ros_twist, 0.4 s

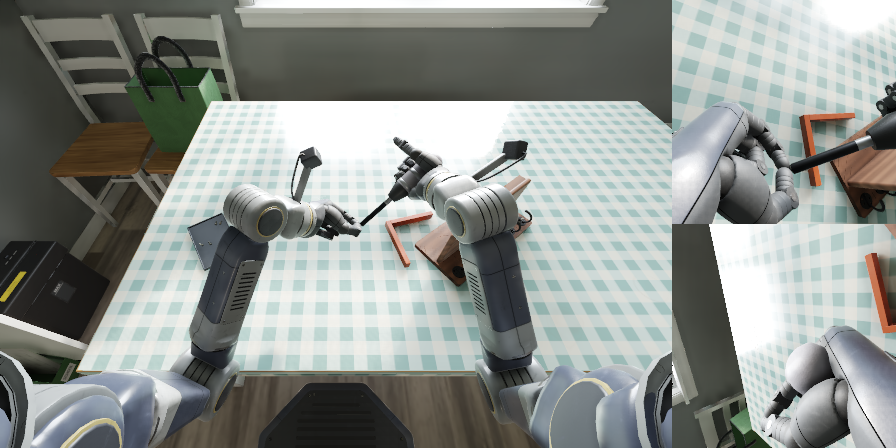R 559 -132 245, 82 56 9, 38 -42 -82, 0, tips 16 22 124, 21 27 114, 6 42 76, -10 38 75, -22 37 73. L 436 -49 145, -10 -85 -52, -85 -20 50, 0, tips 17 -39 106, 19 -52 108, 6 -44 66, -10 -42 59, -22 -40 54. Base. Head 0 53. Camera 108 -1 598, 60 0 -80, 0 -100 0

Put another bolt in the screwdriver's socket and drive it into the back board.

right_twist: {linear: {x: 0.008, y: -0.009, z: 0.005}, angular: {x: 0.01, y: 0.01, z: 0.02}}
right_gripper: {position: 0.000}
right_thumb: {thumb_x: 0.000, thumb_y: 0.000, thumb_z: 0.000}
right_index: {index_x: 0.000, index_y: 0.000, index_z: 0.000}
right_middle: {middle_x: 0.000, middle_y: 0.000, middle_z: 0.000}
right_ring: {ring_x: 0.000, ring_y: 0.000, ring_z: 0.000}
right_little: {little_x: 0.000, little_y: 0.000, little_z: 0.000}
left_twist: {linear: {x: 0.001, y: 0.000, z: 0.000}, angular: {x: 0.00, y: -0.02, z: 0.00}}
left_gripper: {position: 0.000}
left_thumb: {thumb_x: 0.000, thumb_y: 0.000, thumb_z: 0.000}
left_index: {index_x: 0.000, index_y: 0.000, index_z: 0.000}
left_middle: {middle_x: 0.000, middle_y: 0.000, middle_z: 0.000}
left_ring: {ring_x: 0.000, ring_y: 0.000, ring_z: 0.000}
left_little: {little_x: 0.000, little_y: 0.000, little_z: 0.000}
cmd_vel: {linear: {x: 0.000, y: 0.000}, angular: {z: 0.000}}
head: {pan: 0.00, tilt: 0.00}
